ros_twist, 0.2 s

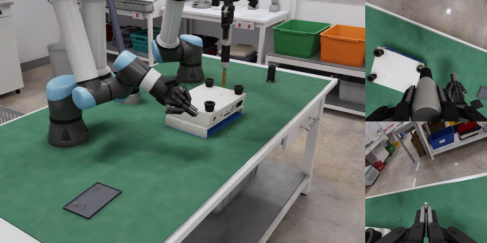R 501 -252 168, 78 30 -55, 7 -91 -40, 2. L 536 -94 409, 0 -1 -100, 34 -94 1, 34. Camera 1165 -1284 704, -51 75 -43, 83 56 1

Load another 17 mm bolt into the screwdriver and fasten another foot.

right_twist: {linear: {x: -0.045, y: 0.219, z: 0.051}, angular: {x: -0.49, y: -0.73, z: 0.36}}
right_gripper: {position: 0.000}
left_twist: {linear: {x: 0.000, y: 0.000, z: 0.000}, angular: {x: 0.00, y: 0.00, z: 0.00}}
left_gripper: {position: 0.025}
